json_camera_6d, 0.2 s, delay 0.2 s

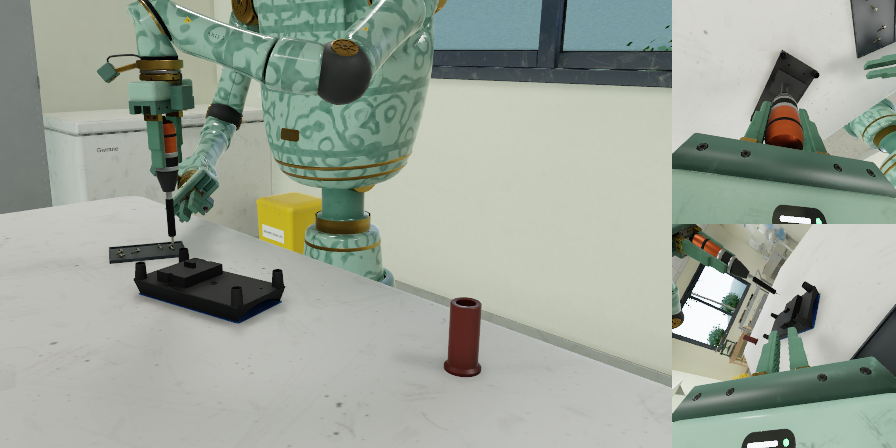R -284 -24 1262, 13 39 -91, -72 67 18, 13. L -268 -105 1036, 1 96 26, 32 -25 91, 37. Base. Camera 395, 0 -97 -25
{"right": {"position": [-0.284, -0.024, 1.262], "rotation": [-0.682, -0.631, -0.369, -0.719, 0.671, 0.182], "gripper": 0.013}, "left": {"position": [-0.268, -0.105, 1.036], "rotation": [-0.948, -0.077, 0.307, 0.317, -0.253, 0.914], "gripper": 0.037}, "base": [0.000, 0.000, 0.000]}

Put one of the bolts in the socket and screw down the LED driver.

{"right": {"position": [-0.298, -0.021, 1.272], "rotation": [-0.974, -0.223, -0.029, -0.200, 0.803, 0.562], "gripper": 0.010}, "left": {"position": [-0.274, -0.067, 1.018], "rotation": [-0.949, -0.076, 0.307, 0.316, -0.243, 0.917], "gripper": 0.027}, "base": [0.000, 0.000, 0.000]}
